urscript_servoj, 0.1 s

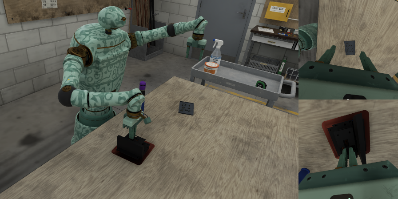R joints 85 53 -70 92 118 -117 71, 558 -325 78, 0 0 -100, 8 -100 0, 7. L joints 126 47 -89 79 157 -141 4, 564 320 310, 0 0 -100, 100 9 0, 76. Torso joints 211. Base. Camera 1034 -1035 784, -43 75 -50, 84 53 9
servoj([1.4830, 0.9181, -1.2206, 1.6001, 2.0536, -2.0387, 1.2370]) # right
rq_move(239) # right
servoj([2.2007, 0.8169, -1.5523, 1.3774, 2.7361, -2.4595, 0.0740]) # left
rq_move(79) # left
set_torso([0.211])
set_base([0.000, 0.000, 0.0000])

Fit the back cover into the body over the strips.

servoj([1.4663, 0.9160, -1.2171, 1.5971, 2.0315, -2.0211, 1.2204]) # right
rq_move(245) # right
servoj([2.2017, 0.8163, -1.5538, 1.3775, 2.7368, -2.4602, 0.0754]) # left
